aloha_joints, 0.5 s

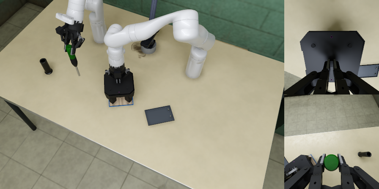R joints 7 -5 -21 112 22 47 133, 449 -211 1107, 53 -5 -85, -12 -99 -1, 31. L joints 10 43 -58 95 42 64 68, 397 2 919, 3 -1 -100, -52 85 -3, 7. Camera 1017 433 1987, -47 -22 -85, -43 90 1
[0.178, 0.752, -1.021, 1.665, 0.733, 1.119, 1.188, 0.08, 0.120, -0.083, -0.374, 1.959, 0.380, 0.819, 2.323, 0.36]

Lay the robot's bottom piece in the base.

[0.176, 0.751, -1.018, 1.678, 0.736, 1.108, 1.182, 0.00, 0.120, -0.085, -0.374, 1.959, 0.379, 0.820, 2.323, 0.00]
